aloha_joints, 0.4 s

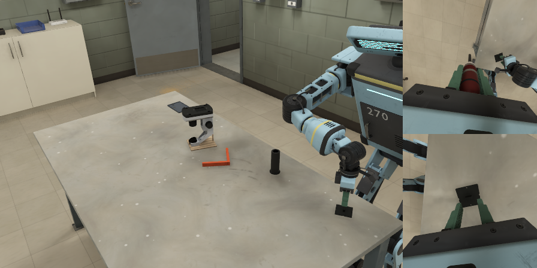R joints 102 4 -100 94 77 -80 -32, 403 56 60, -1 0 -100, 83 56 0, 35. L joints 138 57 -87 107 -70 108 -126, 437 298 384, 0 0 -100, 0 -100 0, 31. Torso joints 429. Base. Camera 1421 721 983, -45 -75 -48, -84 54 -6
[2.412, 0.997, -1.513, 1.874, -1.215, 1.887, -2.198, 0.28, 1.781, 0.075, -1.744, 1.635, 1.348, -1.397, -0.562, 0.31, 0.429, 0.000, 0.000, 0.000]

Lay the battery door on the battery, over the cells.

[2.413, 0.996, -1.512, 1.873, -1.214, 1.888, -2.197, 0.19, 1.753, 0.066, -1.766, 1.612, 1.319, -1.380, -0.566, 0.31, 0.429, 0.000, 0.000, 0.000]
